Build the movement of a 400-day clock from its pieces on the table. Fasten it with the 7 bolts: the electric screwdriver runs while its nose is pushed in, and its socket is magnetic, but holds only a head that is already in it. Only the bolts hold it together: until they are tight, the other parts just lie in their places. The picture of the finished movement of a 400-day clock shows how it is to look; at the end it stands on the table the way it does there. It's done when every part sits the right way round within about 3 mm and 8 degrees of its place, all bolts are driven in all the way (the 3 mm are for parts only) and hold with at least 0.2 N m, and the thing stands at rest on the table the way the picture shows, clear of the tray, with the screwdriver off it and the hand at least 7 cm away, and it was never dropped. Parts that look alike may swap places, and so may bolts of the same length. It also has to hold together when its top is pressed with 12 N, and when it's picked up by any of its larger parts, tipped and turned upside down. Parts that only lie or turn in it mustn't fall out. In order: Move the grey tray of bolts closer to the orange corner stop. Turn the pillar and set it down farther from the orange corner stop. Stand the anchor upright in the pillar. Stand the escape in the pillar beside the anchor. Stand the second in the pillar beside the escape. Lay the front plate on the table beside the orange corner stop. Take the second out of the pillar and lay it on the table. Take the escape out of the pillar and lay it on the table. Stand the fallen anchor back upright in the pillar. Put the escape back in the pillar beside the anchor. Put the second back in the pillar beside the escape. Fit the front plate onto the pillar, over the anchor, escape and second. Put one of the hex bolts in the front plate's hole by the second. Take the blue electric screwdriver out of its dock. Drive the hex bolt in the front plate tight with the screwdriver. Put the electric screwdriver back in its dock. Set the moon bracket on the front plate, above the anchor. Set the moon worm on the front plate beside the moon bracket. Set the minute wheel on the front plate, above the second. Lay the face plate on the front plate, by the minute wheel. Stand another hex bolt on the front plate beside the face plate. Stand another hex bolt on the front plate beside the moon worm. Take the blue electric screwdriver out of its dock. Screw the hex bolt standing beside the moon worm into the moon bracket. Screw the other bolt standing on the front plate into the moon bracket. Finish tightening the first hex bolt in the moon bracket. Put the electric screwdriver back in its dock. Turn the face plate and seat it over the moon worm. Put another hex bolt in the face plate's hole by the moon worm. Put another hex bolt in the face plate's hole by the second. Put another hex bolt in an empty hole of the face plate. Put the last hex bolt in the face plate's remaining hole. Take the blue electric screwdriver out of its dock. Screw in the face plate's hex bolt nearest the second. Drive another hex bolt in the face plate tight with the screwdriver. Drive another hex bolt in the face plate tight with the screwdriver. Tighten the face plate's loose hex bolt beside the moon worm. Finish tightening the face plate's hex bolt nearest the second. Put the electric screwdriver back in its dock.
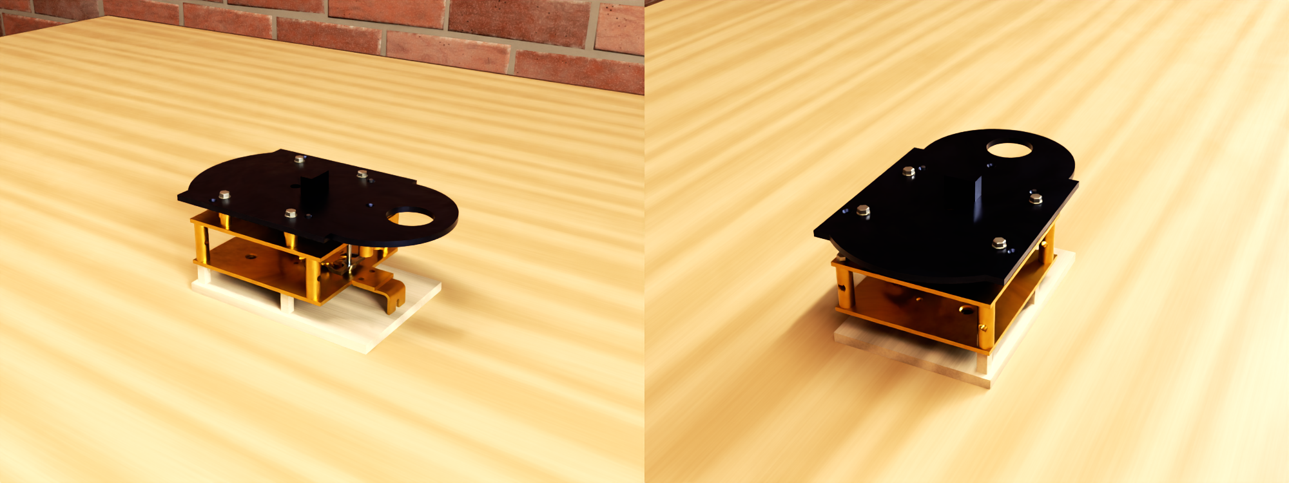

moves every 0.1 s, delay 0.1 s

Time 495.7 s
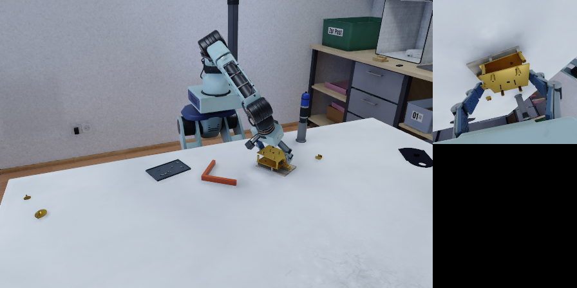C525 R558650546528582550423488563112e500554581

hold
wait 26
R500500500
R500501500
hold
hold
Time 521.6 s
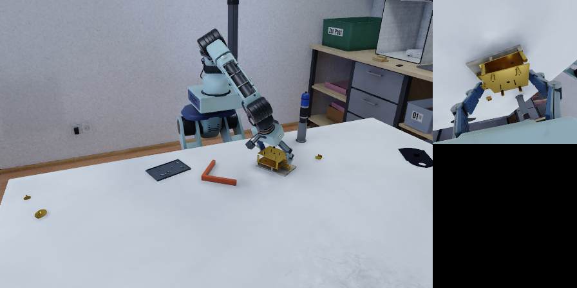C525 R559650547530582548424491564112e499553582

hold
hold
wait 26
R500501499500499500500
R500500499500497500500
hold
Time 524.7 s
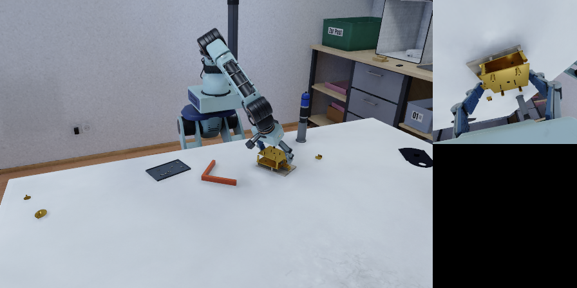C525 R559650547530583548423491564112e499552582

hold
hold
hold
hold
hold
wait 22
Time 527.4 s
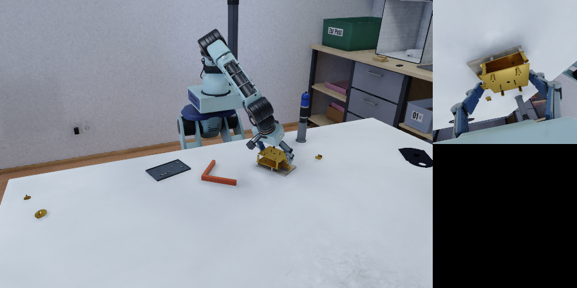C525 R559650547529583548422491562112e500553582

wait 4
R500501500499500498500
R500501500498500497500
hold
hold
hold
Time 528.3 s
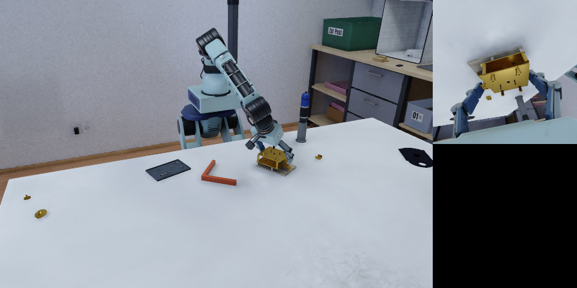C525 R559651547531583547422494562112e498552582

hold
hold
hold
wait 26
R500500501
hold
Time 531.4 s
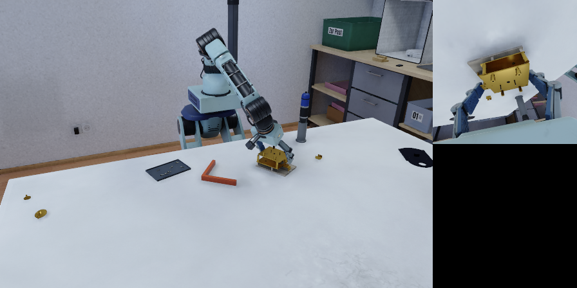C525 R559651547531583547422494562112e498552582

R500500501
hold
R500500501
hold
R500500501
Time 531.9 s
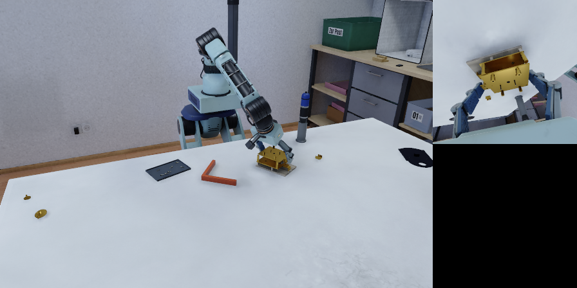C525 R559651547531583547422494562112e498552582

hold
hold
hold
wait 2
R500500500500501501500
hold
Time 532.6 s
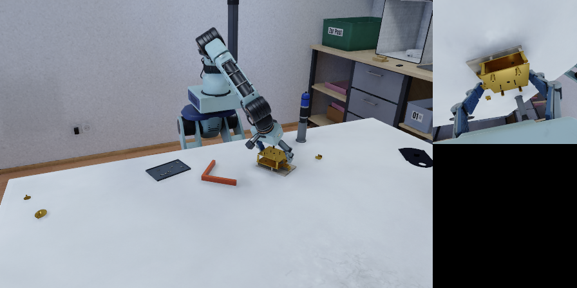C525 R559651547531583547422494562112e498551582

R499500499
hold
hold
hold
hold
hold
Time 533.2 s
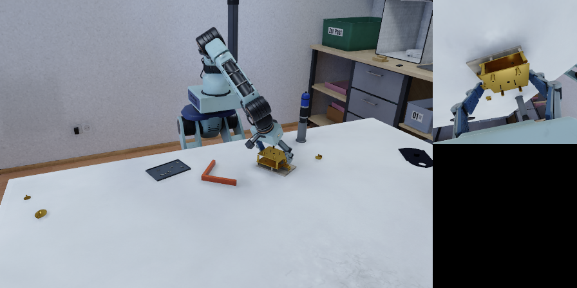C525 R558651547531583547423494563112e498551582

R500500500501500500500
hold
hold
hold
Re496502500
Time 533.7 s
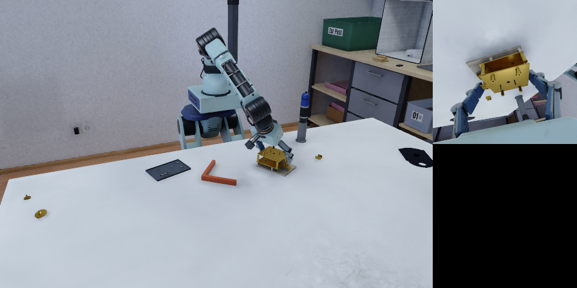C525 R558651547531583547423493563112e498552582

hold
R499500499
hold
R500500500
hold
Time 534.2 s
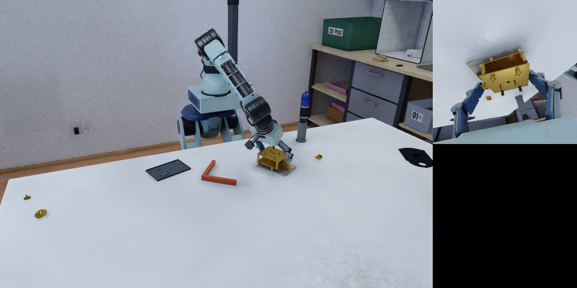C525 R558651547531582547423493563112e497553582

hold
hold
hold
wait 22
R500500500501500501500
R501500500501500502500
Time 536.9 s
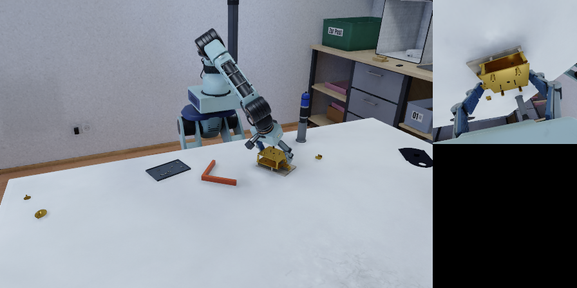C525 R558651547531583547423493563112e497552582

R501500500501500502500
R500500501501500501500
R499500500501500501500
hold
hold
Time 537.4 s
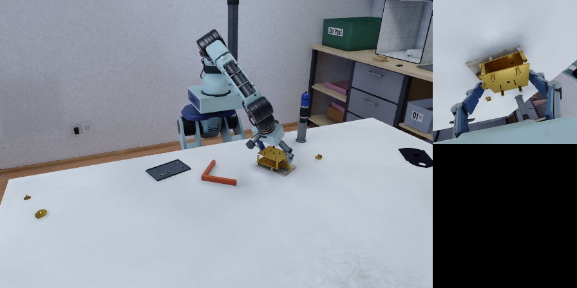C525 R558650547529582549423490563112e499553582

hold
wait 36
R499500500
hold
hold
hold
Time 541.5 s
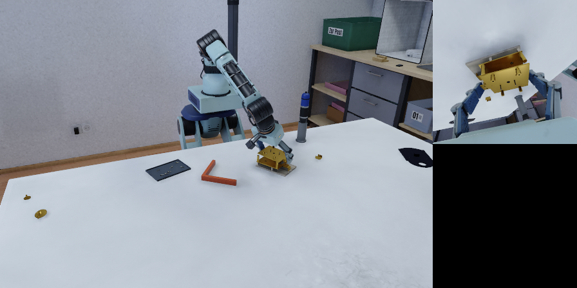C525 R558650547529582549423490563112e499553582

hold
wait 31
R500500500500500499500
R500501500499500498500
R500501500498500498500
hold
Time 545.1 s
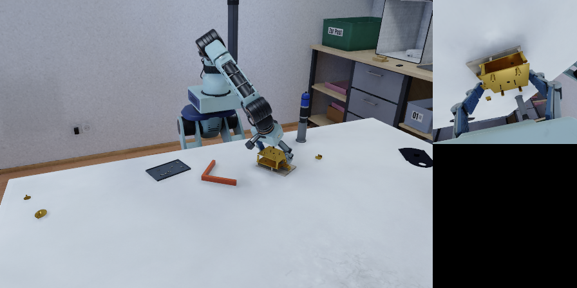C525 R558651547531582548423492563112e498553582

hold
R500500500
hold
hold
hold
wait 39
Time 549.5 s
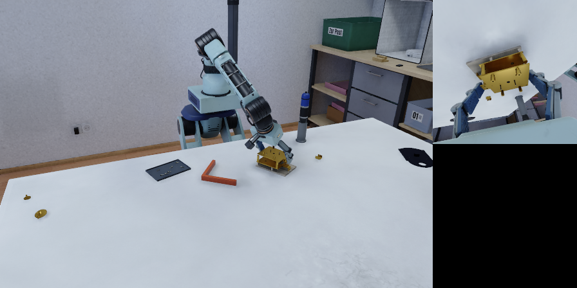C525 R558651547531583547423493563112e497552582

hold
hold
R500500500500500499500
hold
hold
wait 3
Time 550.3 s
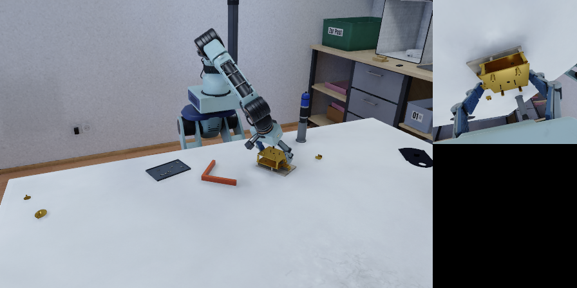C525 R558651547532582547422494563112e497552582

hold
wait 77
R500500501
hold
hold
hold
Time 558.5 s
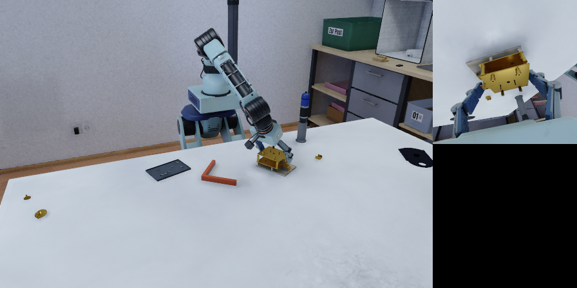C525 R558651547532582547422494563112e497552582

R501500501
hold
hold
hold
hold
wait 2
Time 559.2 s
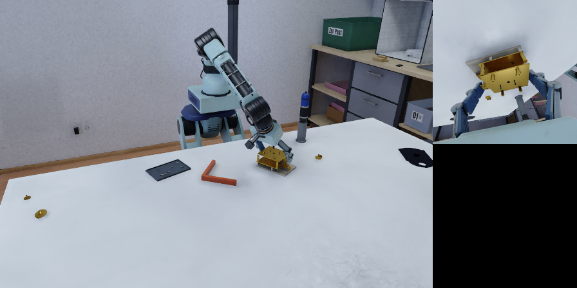C525 R558651547532582547422494563112e497552582

R500501500
hold
R500500500
hold
R499500499
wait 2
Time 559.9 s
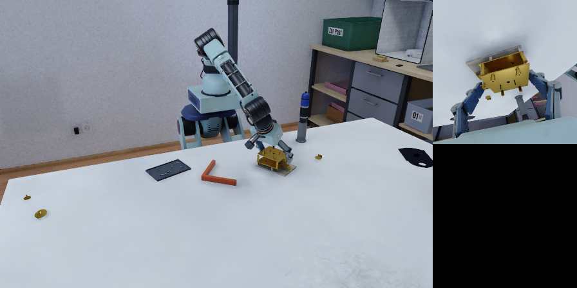C525 R558651547532582547422494563112e497552582

hold
hold
hold
hold
hold
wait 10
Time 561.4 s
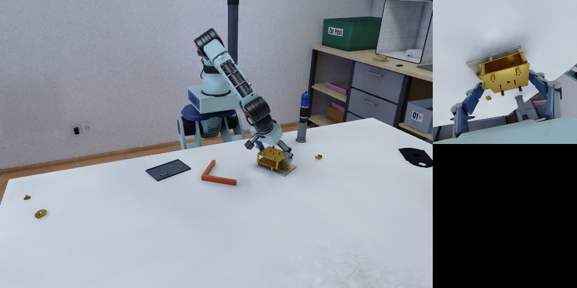C525 R558651547532582547422494563112e497552582

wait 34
R500500500500500501500
R500500500501500501500
R500500500501500501500
R500500500501500502500
R500499500501500502500
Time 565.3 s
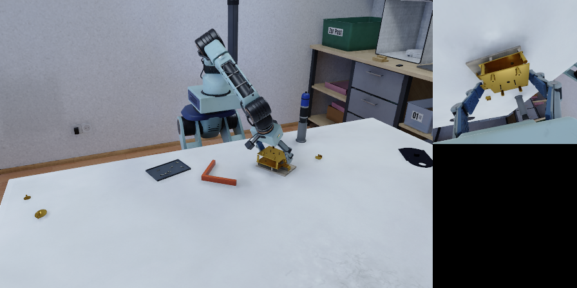C525 R558651547531582548423492563112e497553582

R500500500501500501500
R500500500501500501500
R500500500501500502500
R500500500501500501500
hold
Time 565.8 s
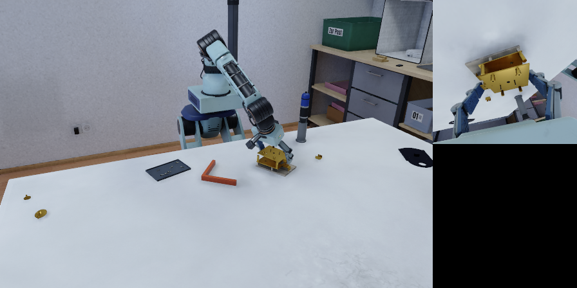C525 R558650547528582549423489562112e499553581

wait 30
R500500499
hold
R499500499
R499500499
hold
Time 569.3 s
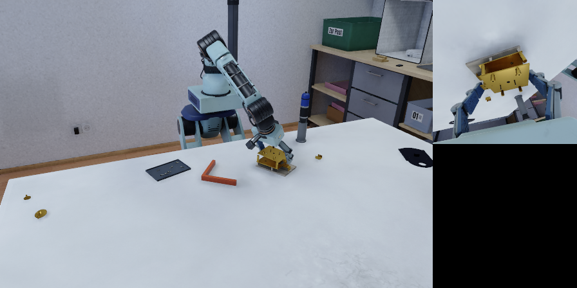C525 R558650547529582549423489562112e499554581

R499500499
hold
hold
hold
hold
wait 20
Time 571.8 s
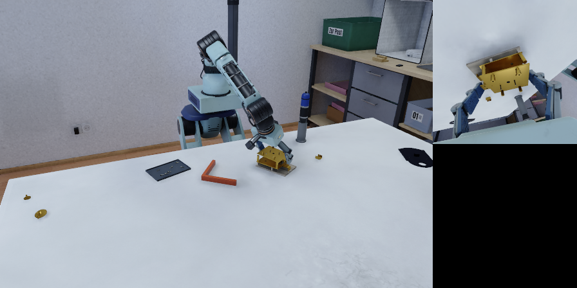C525 R558650546529582549423489563112e499554581

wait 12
R500499499
R500498499
R500497500
R499496499
R498497498
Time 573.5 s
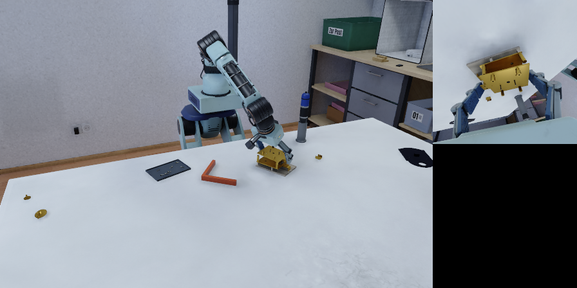C525 R558650546528582549423489563112e499554581

R498499498
hold
R501499500
R502497502
R502493502
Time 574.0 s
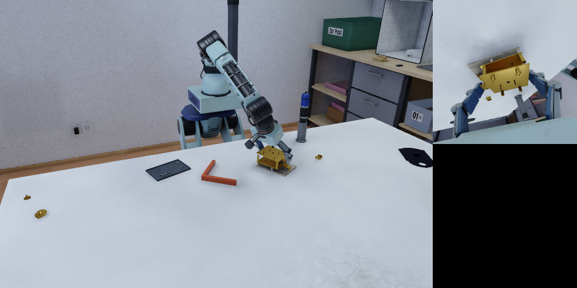C525 R557649546528582549423489563112e499554581

R501487501
R500485500
R500487500
R500493500
hold
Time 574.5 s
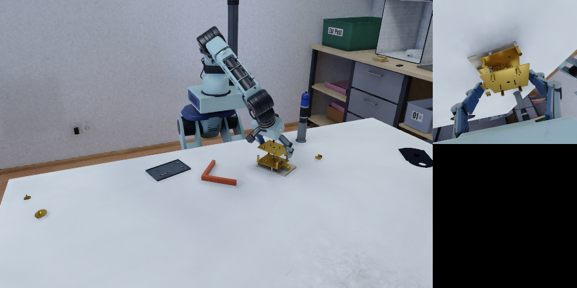C525 R558643546528582549423489563112e499551583

hold
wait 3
R500498501
R503496503500500499500
R507492505501500498500
R514488510502500497500
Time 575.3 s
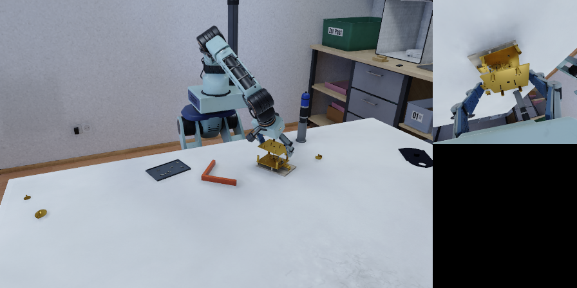C525 R558643547529582549423490563112e499550583

R522485515503500495500
R529485520504500493500
R533489523505500491500
R533497523504501491500
R529505520504501493500
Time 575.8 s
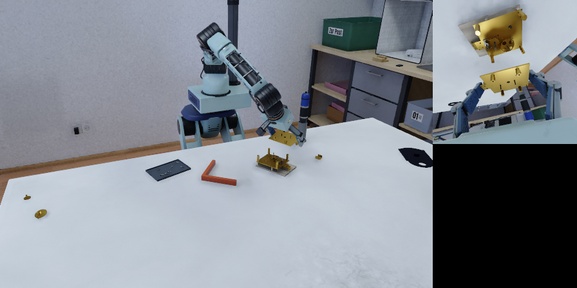C525 R569637554536577553422493562112e499548584

R521514514503501495500
R513520509502500496500
R506521505
R501519502
R499513500
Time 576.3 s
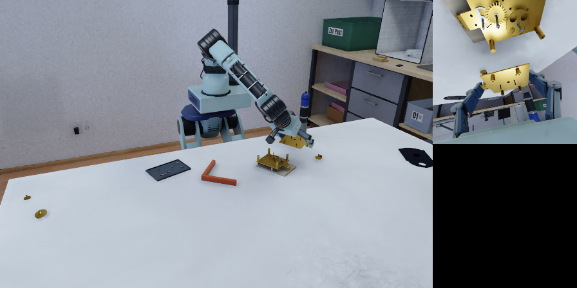C525 R581644563544569557422498562112e500554581

R499507500
hold
R500501500
hold
hold
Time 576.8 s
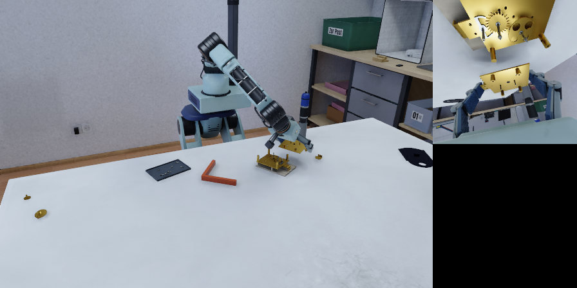C525 R581648563544569557422498562112e500556581

hold
hold
hold
hold
hold
hold
hold
R500499500
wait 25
R498498499
R496496498
R493493495
R488490492
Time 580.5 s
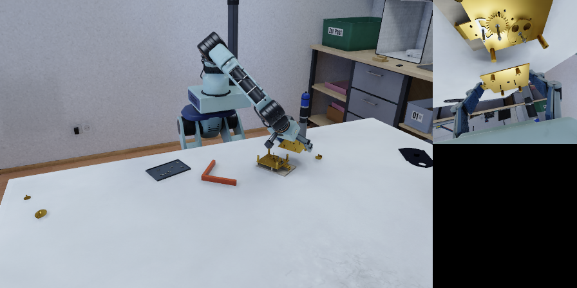C525 R580647562544569557422498562112e500555581

R483489488499500502500
R479490485499500503500
R477493484498500505500
R475498483497500507500
R475501483496499508500
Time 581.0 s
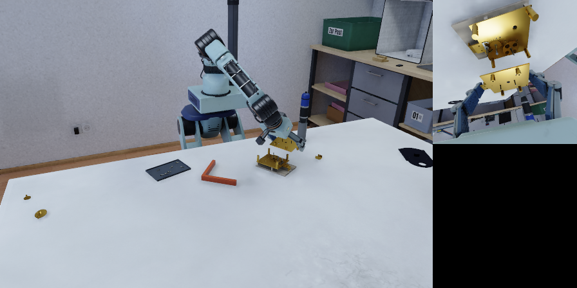C525 R569643555540573555422495563112e497553582

R476503484496499508500
R479504485496500507500
R485506489497500505500
R489508492498500504500
R495508497
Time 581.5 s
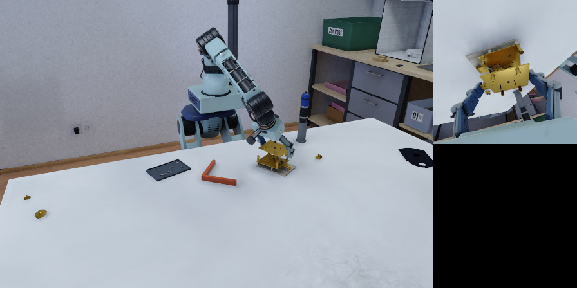C525 R559645547530581550423490563112e498552582

R498506498499500501500
R499504499
R499502500
R500501500
hold
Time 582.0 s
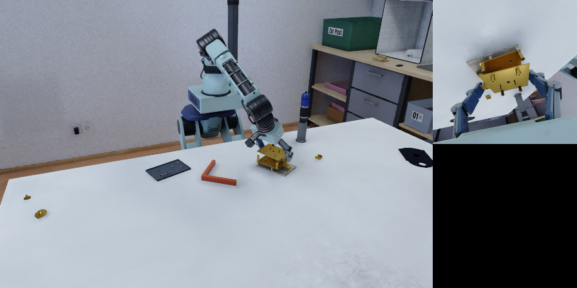C525 R558648546529582550423489563112e499553582

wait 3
R500500500
R500501500
R500502500
R500502500
hold
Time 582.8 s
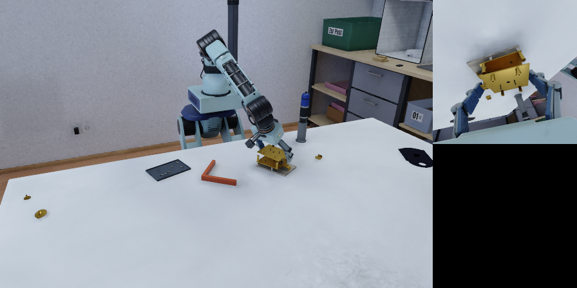C525 R558649546529582549423490563112e499553582

hold
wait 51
R500499500500501501500
hold
R500499501
hold
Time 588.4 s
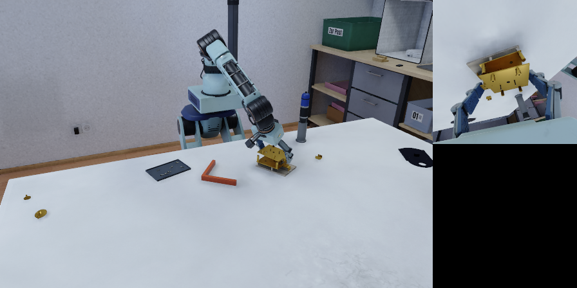C525 R558649546529582549423489563112e499553582

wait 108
R500500500
hold
hold
hold
hold
hold
hold
hold
hold
hold
hold
hold
hold
hold
hold
hold
hold
hold
hold
hold
hold
hold
hold
hold
hold
hold
hold
hold
hold
hold
hold
hold
hold
hold
R500501500
R500502500
R500503500
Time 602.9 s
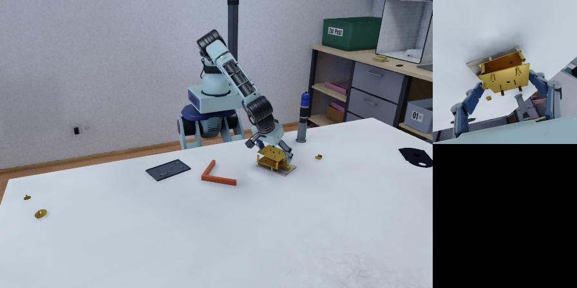C525 R558649547529582549423489563112e499553582

hold
hold
hold
hold
hold
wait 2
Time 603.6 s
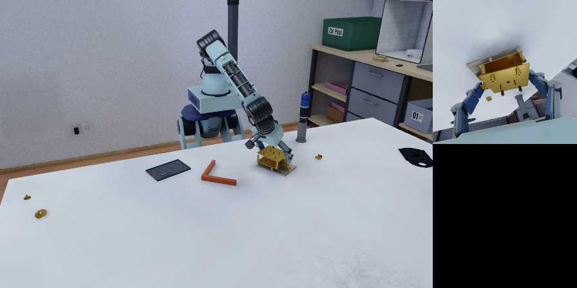C525 R558650547529582549423489563112e499553581

hold
hold
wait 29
R500500500
R500499500
R500498500
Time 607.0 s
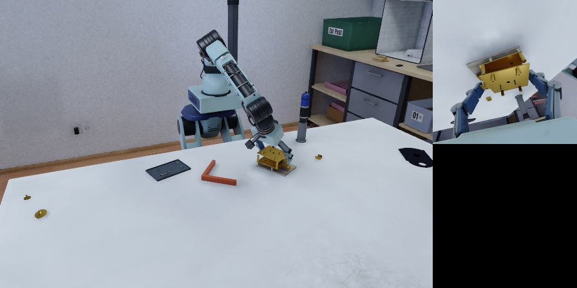C525 R558650547529582549423489563112e499553581

hold
hold
hold
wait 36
R499499500500500501500
hold
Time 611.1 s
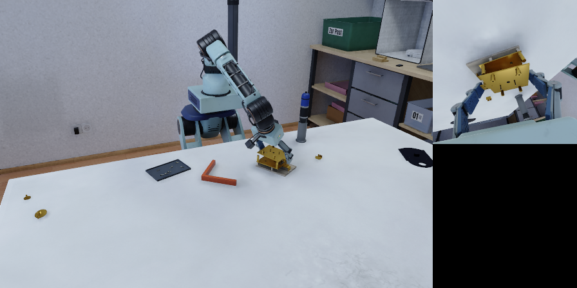C525 R558650547529582549423489563112e499553582

hold
hold
hold
hold
hold
hold
hold
hold
hold
hold
hold
hold
hold
hold
hold
hold
hold
hold
hold
hold
hold
hold
hold
hold
hold
hold
hold
hold
hold
hold
R501500500
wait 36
R500500500500499499500
R499499500500499498500
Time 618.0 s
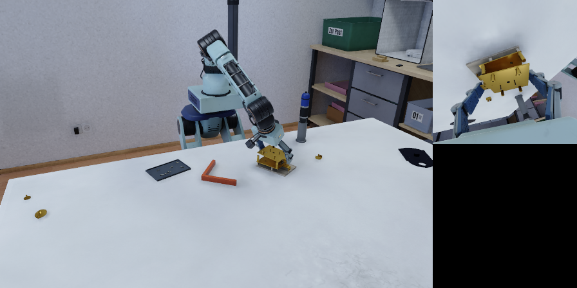C525 R558650547528582549424488563112e500553582

hold
hold
hold
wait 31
R500499499
hold
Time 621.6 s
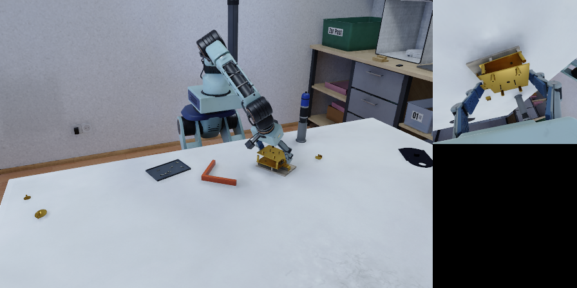C525 R558650547529582549423490563112e499554581

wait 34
R500500500
R500501500
R500502500
hold
hold
